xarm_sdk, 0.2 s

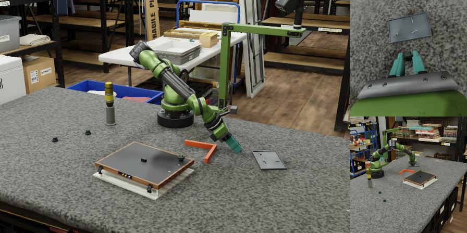R 244 376 55, -33 58 -75, 87 50 1, 24. Camera 1615 794 731, -84 -41 -36, -44 90 1
arm.set_servo_cartesian([243.7, 376.2, 54.7, 179.6, -41.6, 120.2])
arm.set_gripper_position(220)

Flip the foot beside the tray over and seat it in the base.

arm.set_servo_cartesian([259.9, 344.1, 76.5, 179.3, -35.6, 126.3])
arm.set_gripper_position(3)
